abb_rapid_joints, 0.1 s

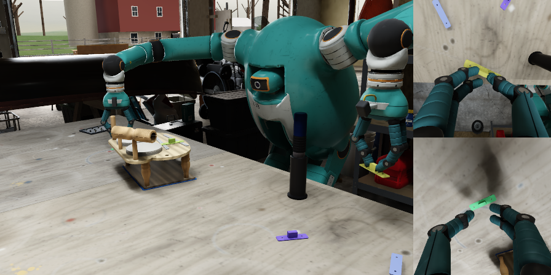R joints 89 71 -67 88 -91 83 71, 560 -315 59, 1 0 -100, -83 56 -1, 27, tips 0 -23 146, 12 21 147, -12 21 147. L joints 79 114 -69 99 -72 74 -86, 403 544 134, 1 1 -100, -3 -100 -1, 8, tips 0 16 145, 12 -13 146, -12 -5 145. Torso joints 404. Base. Camera 1090 890 383, -59 -77 -26, -79 61 -3
T_ROB_R: MoveAbsJ [89.2,71.2,-67.0,87.7,-91.4,83.1,71.4], vmax, fine, tool0;
T_ROB_R: g_MoveTo 26.8;
T_ROB_R: Set_thumb [0.0,-22.7,145.8];
T_ROB_R: Set_index [11.5,21.1,147.2];
T_ROB_R: Set_middle [-11.5,21.4,146.6];
T_ROB_L: MoveAbsJ [78.6,114.2,-69.1,99.5,-72.4,73.9,-85.9], vmax, fine, tool0;
T_ROB_L: g_MoveTo 8.3;
T_ROB_L: Set_thumb [0.0,16.3,144.9];
T_ROB_L: Set_index [11.5,-12.9,146.4];
T_ROB_L: Set_middle [-11.5,-5.4,145.0];
Set_torso [404.4];
Set_base [0.0,0.0,0.0];

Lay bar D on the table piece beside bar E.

T_ROB_R: MoveAbsJ [89.2,71.3,-67.0,87.8,-91.3,82.9,71.4], vmax, fine, tool0;
T_ROB_R: g_MoveTo 26.9;
T_ROB_R: Set_index [11.5,21.2,147.2];
T_ROB_R: Set_middle [-11.5,20.8,146.7];
T_ROB_L: MoveAbsJ [81.8,112.9,-63.9,102.2,-72.7,81.0,-86.3], vmax, fine, tool0;
T_ROB_L: g_MoveTo 0.0;
T_ROB_L: Set_thumb [0.0,12.5,143.7];
T_ROB_L: Set_index [11.5,-8.2,144.6];
T_ROB_L: Set_middle [-11.5,-5.5,144.9];
